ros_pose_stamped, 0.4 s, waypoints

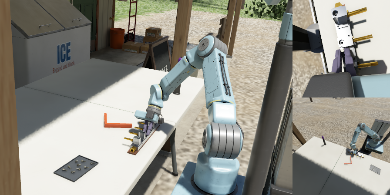R 404 -231 45, 1 60 -80, 100 -3 -1, 8. Base. Camera -12 1024 720, 31 -88 -36, -93 -36 9
pose: {position: {x: 0.4040, y: -0.2307, z: 0.0447}, orientation: {x: -0.681, y: -0.660, z: -0.226, w: 0.223}}
gripper: {position: 0.0081}
base: {forward: 0.0000, left: 0.0000, turn_left: 0.000}

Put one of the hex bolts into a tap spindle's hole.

pose: {position: {x: 0.4041, y: -0.2306, z: 0.0425}, orientation: {x: -0.681, y: -0.660, z: -0.226, w: 0.223}}
gripper: {position: 0.0000}
base: {forward: 0.0000, left: -0.0002, turn_left: 0.000}
